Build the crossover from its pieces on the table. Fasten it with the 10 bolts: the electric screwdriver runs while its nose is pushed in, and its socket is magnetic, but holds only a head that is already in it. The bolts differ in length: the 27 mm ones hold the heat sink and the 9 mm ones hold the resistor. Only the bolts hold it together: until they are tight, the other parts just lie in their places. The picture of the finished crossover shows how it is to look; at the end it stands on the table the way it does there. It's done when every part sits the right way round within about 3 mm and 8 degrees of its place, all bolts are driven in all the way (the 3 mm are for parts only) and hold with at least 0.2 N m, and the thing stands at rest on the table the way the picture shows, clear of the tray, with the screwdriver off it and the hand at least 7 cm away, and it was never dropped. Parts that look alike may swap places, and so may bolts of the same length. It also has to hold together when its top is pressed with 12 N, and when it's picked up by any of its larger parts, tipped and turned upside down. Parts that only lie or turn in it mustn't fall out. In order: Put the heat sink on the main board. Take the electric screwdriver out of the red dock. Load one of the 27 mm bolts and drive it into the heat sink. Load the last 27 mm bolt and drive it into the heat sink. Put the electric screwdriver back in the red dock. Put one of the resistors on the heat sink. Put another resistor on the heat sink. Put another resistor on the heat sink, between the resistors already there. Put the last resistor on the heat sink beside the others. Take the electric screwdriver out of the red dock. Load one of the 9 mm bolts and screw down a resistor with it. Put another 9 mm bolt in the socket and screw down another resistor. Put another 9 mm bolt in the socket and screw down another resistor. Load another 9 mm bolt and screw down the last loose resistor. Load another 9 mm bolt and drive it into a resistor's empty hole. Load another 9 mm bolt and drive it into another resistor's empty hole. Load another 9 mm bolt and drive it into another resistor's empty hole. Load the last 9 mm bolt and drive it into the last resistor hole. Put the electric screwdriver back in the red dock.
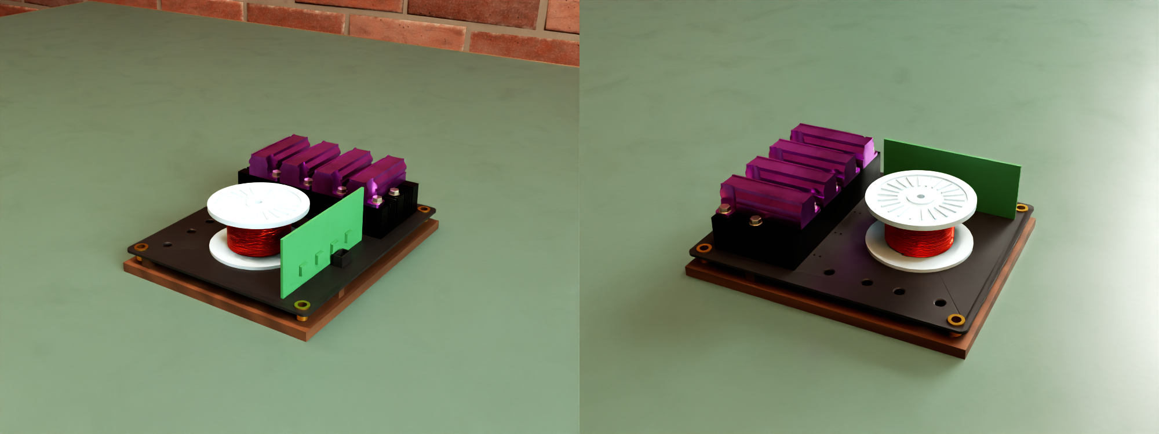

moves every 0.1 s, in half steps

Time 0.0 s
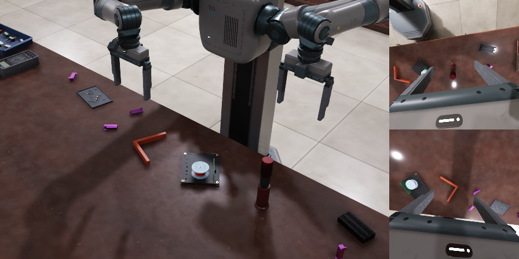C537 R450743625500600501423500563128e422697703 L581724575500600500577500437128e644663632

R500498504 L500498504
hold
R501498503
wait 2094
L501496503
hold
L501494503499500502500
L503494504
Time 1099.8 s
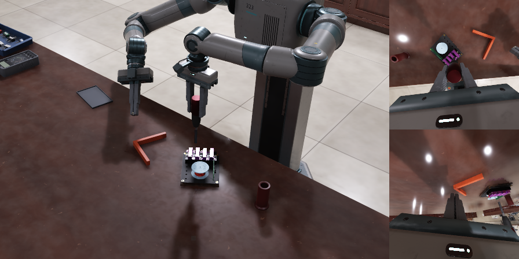C537 R449785650502564424597479485001e442757785 L503753611500600500421500561037e582687577

R592494476472466521500 L430470587501530503500
R592494476474466522500 L426468591501530503500e406480553
R592494476474466522500 L426470591502530501500
R585494479475470520500 L425468593500530500500
R573496484480474516500 L427468590499530502500
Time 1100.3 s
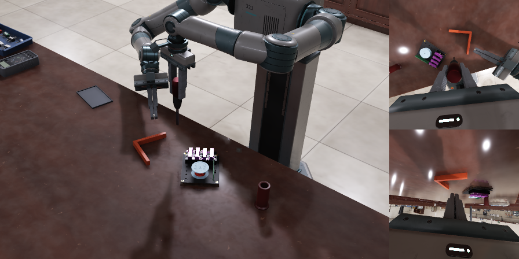C537 R467785645512550414599495511001e446764786 L486747630500600500437500578037e563683588

R553496488484482512500 L432472584499528502500
R534496492491488508500 L444480572499526502500
R519498495495494504500 L458492554502520501500
L472500537502512501500
L486506520501506503500
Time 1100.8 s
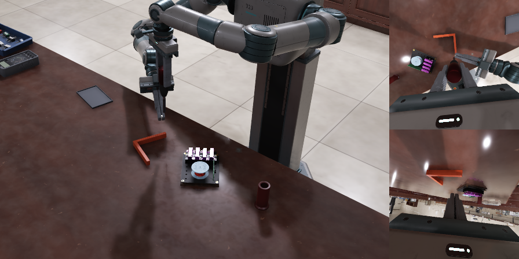C537 R473785644516546412598500518001e448766786 L475745643500600500450500586037e549682600

L495506509
hold
L503498502500500500500
hold
hold
hold
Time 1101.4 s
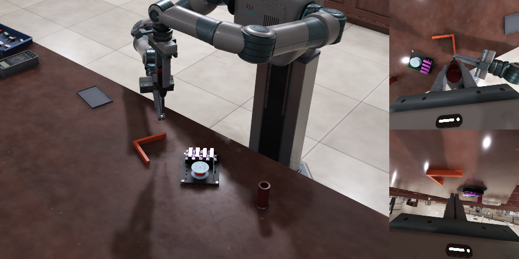C537 R473785644516546413598500518001e448766786 L475746644500600500450500587037e548682600

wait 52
R506494501500498500500
R508492502
R510486503500496500500
R510486503
R510484503
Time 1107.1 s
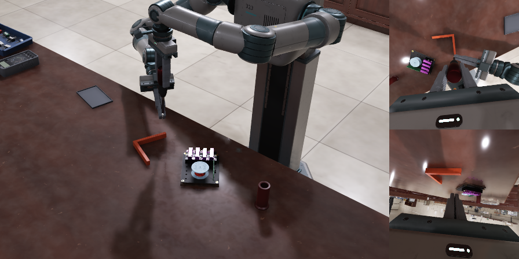C537 R474783644518546413598500520001e447765786 L475746644500600500450500587037e548682600

R508486502500498500500
R506488501
R502490501
R502492501
R502490501
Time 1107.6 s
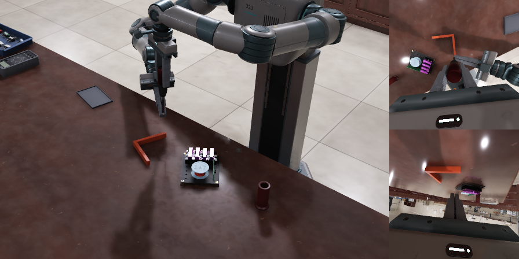C537 R474781645519546413598500521001e446764786 L475745644500600500450500587037e548682600

R504490500 L503498499
R504490500
R504494500
R504498500
hold
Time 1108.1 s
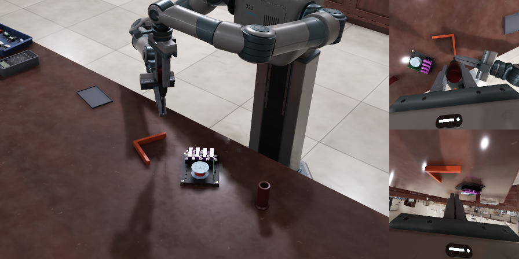C537 R474781645518546413598500521001e446764785 L475745644500600500450500587037e548682600

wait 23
R502498501
R502496501
hold
R503494502497496501500
R504494500497492501500
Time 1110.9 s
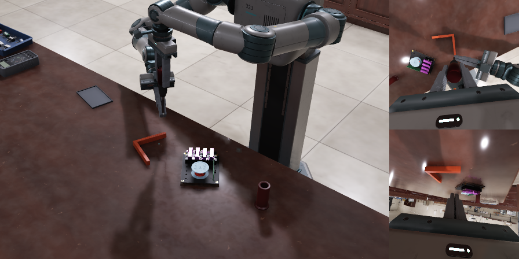C537 R474781645519546413598500521001e446764785 L475745644500600500450500587037e548682600

R504496500497488501500
R504498500500486500500e475462495
R502498501
R502496501500498500500
R503498502500506500500
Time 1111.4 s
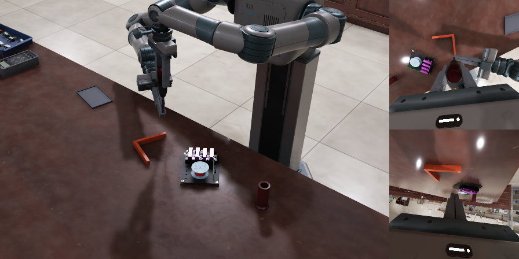C537 R474781644525545414596500528001e443759785 L474746644500600500450500587037e548682600

R503498502500512500500
R504498500500516500500
R502498501500518500500
R504498500500518500500
R502498501500518500500
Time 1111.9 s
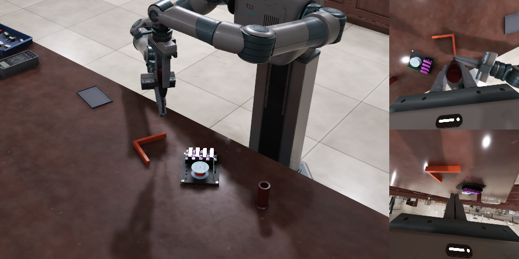C537 R474781645516545412598500517001e448766786 L474746644500600500450500587037e548682600

R503498502500516500500
R502498501500512500500
R502498501500508500500
hold
hold
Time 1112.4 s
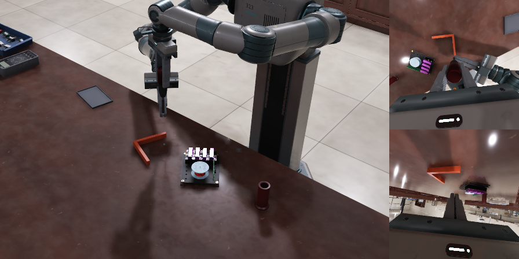C537 R474781645508545411600499509001e452771785 L474746644500600500450499587037e548682600

hold
hold
hold
hold
hold
L504496500498500499500
hold
hold
hold
hold
hold
hold
hold
hold
hold
hold
hold
hold
hold
hold
R503498502
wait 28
R502500501
hold
hold
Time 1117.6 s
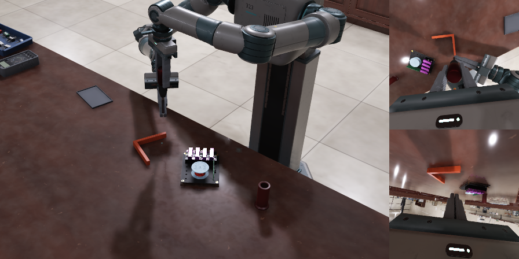C537 R474781645508545411600499509001e453771785 L475746644500600500450499587037e548682600

hold
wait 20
R503500499502500501516
hold
hold
hold
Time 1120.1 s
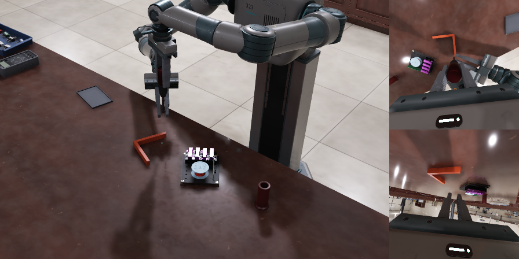C537 R474782645508546412600500509017e452771785 L475746644500600500450500587037e548682600

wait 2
R503496504 L504496497
R503496511 L502494492
R499496522 L508494482
R496496535504500500500 L517496466
R490496542512500502500 L532502447
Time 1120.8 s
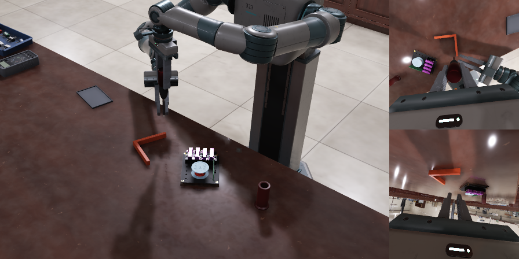C537 R473781649508547412600499509017e452769788 L476746640500600500450500587037e549682599

R484494544521500503500e462442515 L548510426
R476496542530500503540 L562516411
R471494539537500503540 L571522402
R467494539544500504525 L576526398
R464490539546500503500 L579528397
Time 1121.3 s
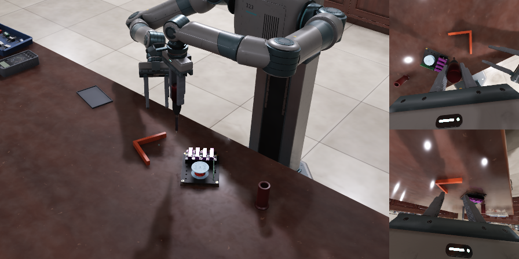C537 R467781657506567426600500508060e443757787 L489750621500600500450500587037e565686586

R464490539548500504500 L576530403
R464490539548500504500 L570532413
R466490540548500504500 L557532431
R463490541548500504500 L543530453
R465488542548498504500 L527524472
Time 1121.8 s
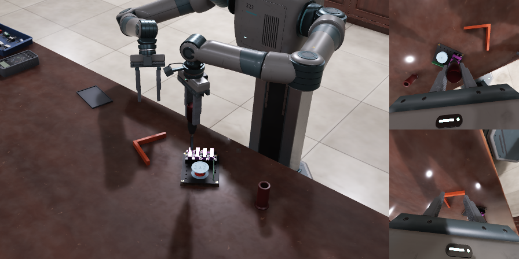C537 R459779666504588453600500508060e434748775 L501758605500600500450500587037e581691577

R464488539546498503500 L516516488500500500500
R466488540545500505500 L508508498
R463486541547500506500e475464431 L504502500
R466484540545500505500e474452437
R468484537542500503500e475444447
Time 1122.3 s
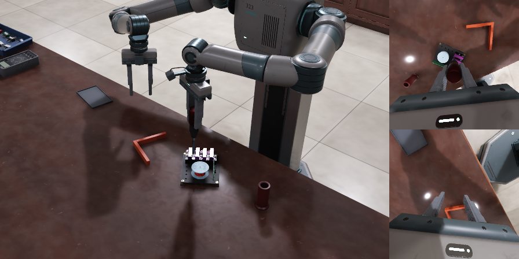C537 R451777674502599485600500509060e428740762 L502760604500600500450500587037e583693576

R476486530533500503500e480450459
R485490523524500502500e487460470
R491492516515500502500
R496494507508500502500
hold
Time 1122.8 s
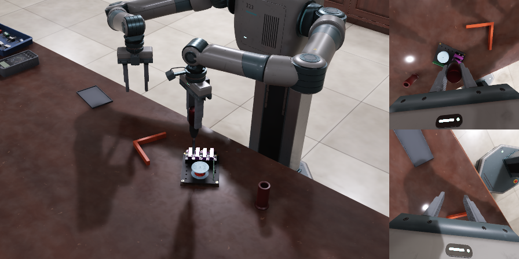C537 R447775678500600500600500509060e425732756 L502760604500600500450500587037e583693576

hold
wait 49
L502500501
L502504501
L502510501
L502514501
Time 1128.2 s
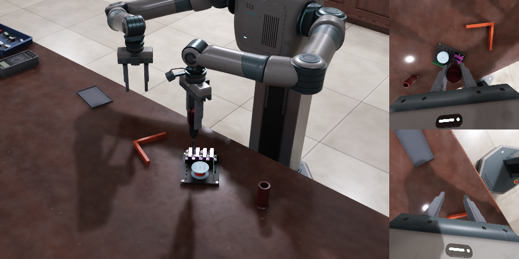C537 R447775678500600500600500509060e425732756 L502761604500600500450500587037e583693576

L502514501
L503508502
L503504502
hold
L504502500
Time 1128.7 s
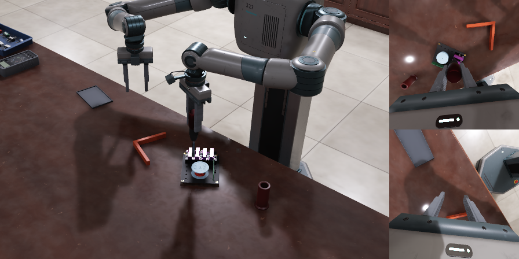C537 R447775678500600500600500509060e425732756 L502764604500600500450500587037e583695576

hold
L503500502
hold
hold
hold
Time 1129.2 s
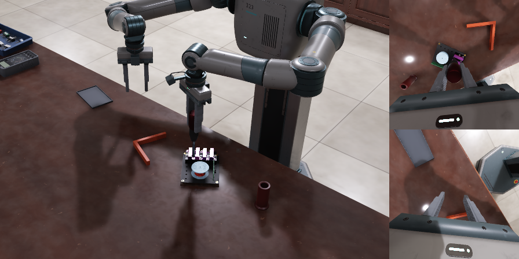C537 R447775678500600500600500509060e425732756 L502764604500600500450500587037e583695576

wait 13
L502498501
L502502501
L502508501
L502512501
L502512501
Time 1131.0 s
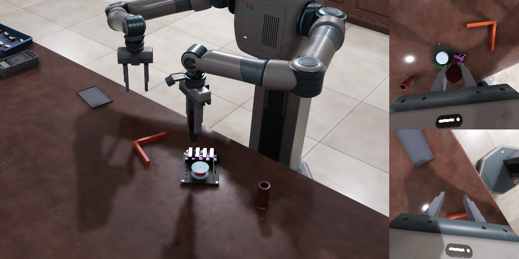C537 R447775678500600500600500509060e425732756 L502765604500600500450501587037e583696576

hold
L503510499
hold
hold
L504506500
